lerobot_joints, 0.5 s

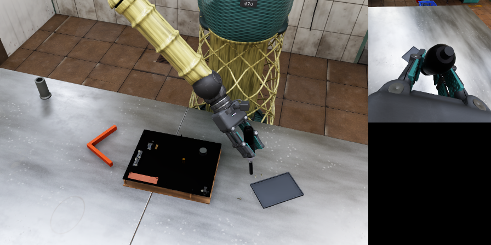R joints 116 28 38 117 0 16 -63, 725 31 947, 44 63 -64, 77 -63 -9, 29. Torso joints 699. Base. Camera 1410 -82 1762, -68 -9 -73, -13 99 0
{"j1.pos": 115.8, "j2.pos": 27.8, "j3.pos": 38.3, "j4.pos": 117.2, "j5.pos": -0.4, "j6.pos": 15.9, "j7.pos": -62.6, "grip.pos": 26, "t1.pos": 699.0, "forward.pos": 0.0, "left.pos": 0.0, "turn_left.pos": 0.0}

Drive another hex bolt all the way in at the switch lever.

{"j1.pos": 121.0, "j2.pos": 12.5, "j3.pos": 34.7, "j4.pos": 119.7, "j5.pos": 21.8, "j6.pos": 32.6, "j7.pos": -53.9, "grip.pos": 0, "t1.pos": 698.8, "forward.pos": 0.0, "left.pos": 0.0, "turn_left.pos": 0.0}
